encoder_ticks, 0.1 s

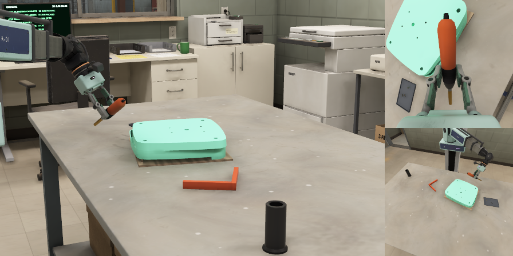R joints -53 81 80 80 -35 -86 -51, 514 397 125, 42 -38 -82, -89 -36 -29, 30. Torso joints 675. Base. Camera 43 -1250 473, 40 88 -23, 91 -42 -1
1445,2974,80,80,1646,1074,1472,30,675,0,0,2048

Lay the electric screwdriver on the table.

1463,2975,93,93,1824,1107,1540,20,675,0,0,2048
